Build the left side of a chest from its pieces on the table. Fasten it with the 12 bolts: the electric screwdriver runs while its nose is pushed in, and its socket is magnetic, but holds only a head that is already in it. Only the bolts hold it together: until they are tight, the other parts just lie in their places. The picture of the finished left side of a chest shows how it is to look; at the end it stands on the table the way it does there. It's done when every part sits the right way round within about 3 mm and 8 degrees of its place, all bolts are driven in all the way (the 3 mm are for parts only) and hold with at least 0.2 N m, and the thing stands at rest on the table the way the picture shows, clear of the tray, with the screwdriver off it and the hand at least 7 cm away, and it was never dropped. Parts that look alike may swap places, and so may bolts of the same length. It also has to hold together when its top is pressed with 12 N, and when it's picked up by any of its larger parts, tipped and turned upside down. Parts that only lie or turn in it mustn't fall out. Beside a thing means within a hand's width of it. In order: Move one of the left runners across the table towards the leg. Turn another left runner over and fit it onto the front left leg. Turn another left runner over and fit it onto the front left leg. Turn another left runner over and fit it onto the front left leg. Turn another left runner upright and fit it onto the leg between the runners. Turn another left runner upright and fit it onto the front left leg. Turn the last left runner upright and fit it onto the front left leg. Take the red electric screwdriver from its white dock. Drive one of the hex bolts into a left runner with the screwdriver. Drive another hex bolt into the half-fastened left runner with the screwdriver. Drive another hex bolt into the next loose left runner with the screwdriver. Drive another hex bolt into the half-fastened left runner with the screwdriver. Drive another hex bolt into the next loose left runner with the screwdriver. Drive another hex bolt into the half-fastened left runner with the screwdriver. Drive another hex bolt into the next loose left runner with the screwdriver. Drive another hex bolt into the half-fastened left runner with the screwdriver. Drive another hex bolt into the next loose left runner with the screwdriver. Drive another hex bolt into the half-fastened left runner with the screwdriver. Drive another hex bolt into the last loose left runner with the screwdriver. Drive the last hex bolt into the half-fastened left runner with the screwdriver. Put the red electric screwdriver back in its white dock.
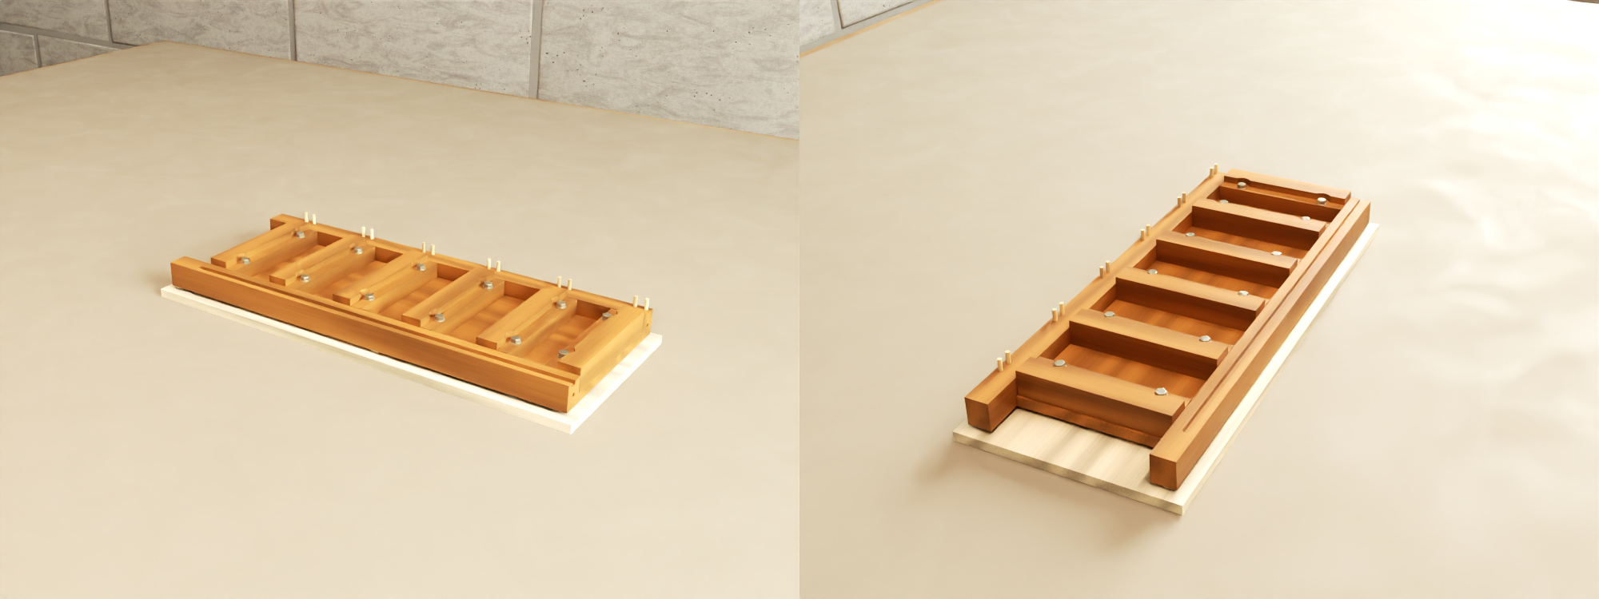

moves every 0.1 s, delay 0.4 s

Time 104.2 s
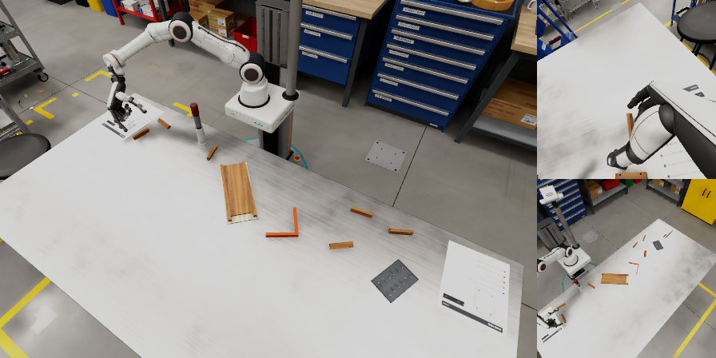C551 R331747542565564458425543450080t521498677i521635678m509562606r486557593l470556584e405651586

R502507500493492513500
R502508501493492513500
R503508501494494511500
R503507500496496509500
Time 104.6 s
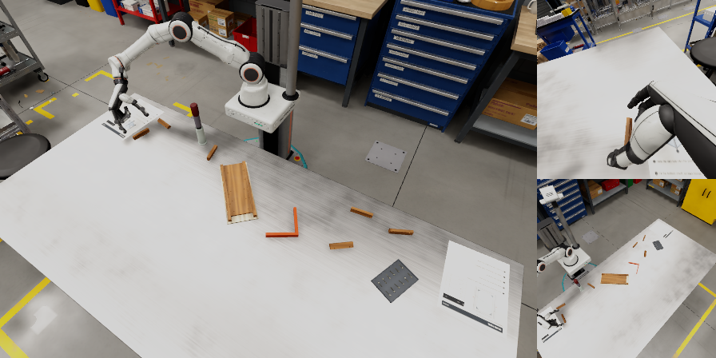C551 R331750542559570459427524436080t521498677i521635678m509562606r486557593l470556584e405652587

R502506500497497506500
R501505501498498504500
R501506501499499502500
R502504500
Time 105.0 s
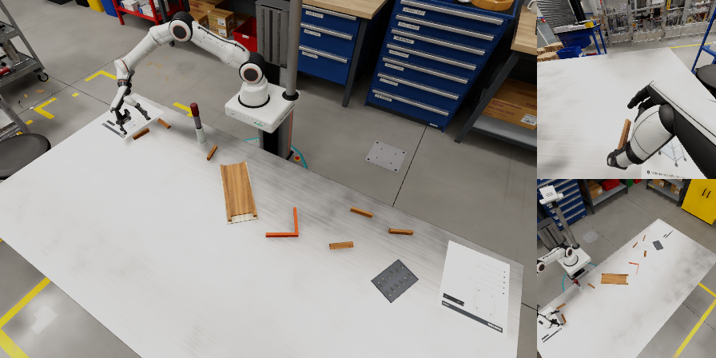C551 R331754542549576458432504427080t521498677i521635678m509562606r486557593l470556584e405652589

hold
R501499500
hold
hold
